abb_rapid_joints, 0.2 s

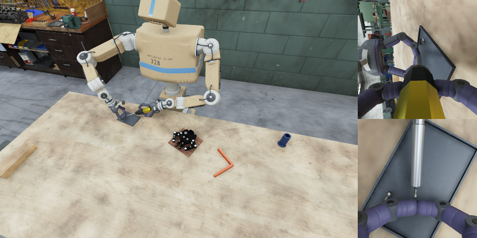R joints 78 49 -101 99 -59 5 122, 346 -258 12, -9 33 -94, 96 27 1, 0, tips 0 -7 129, 0 5 130. L joints 45 17 -96 97 2 -13 46, 310 -136 67, 22 -92 -34, -9 33 -94, 28, tips 0 24 130, 0 -20 130. Torso joints 476. Base. Camera 1049 408 916, -64 -23 -73, -29 96 -5
T_ROB_R: MoveAbsJ [78.2,49.4,-101.3,98.7,-58.9,4.9,121.9], vmax, fine, tool0;
T_ROB_R: g_MoveTo 0.0;
T_ROB_R: Set_thumb [0.0,-7.1,129.5];
T_ROB_R: Set_index [0.0,4.6,129.7];
T_ROB_L: MoveAbsJ [45.1,17.1,-96.1,96.9,2.2,-13.3,45.5], vmax, fine, tool0;
T_ROB_L: g_MoveTo 27.7;
T_ROB_L: Set_thumb [0.0,24.0,130.0];
T_ROB_L: Set_index [0.0,-20.3,130.0];
Set_torso [476.1];
Set_base [0.0,0.0,0.0];

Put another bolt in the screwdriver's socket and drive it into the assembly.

T_ROB_R: Set_thumb [0.0,-7.8,129.2];
T_ROB_R: Set_index [0.0,5.6,129.7];
T_ROB_L: MoveAbsJ [45.8,19.0,-95.8,100.2,1.6,-14.6,46.0], vmax, fine, tool0;
T_ROB_L: g_MoveTo 12.8;
T_ROB_L: Set_thumb [0.0,6.8,121.9];
T_ROB_L: Set_index [0.0,2.5,116.1];
Set_base [0.0,-0.2,0.0];
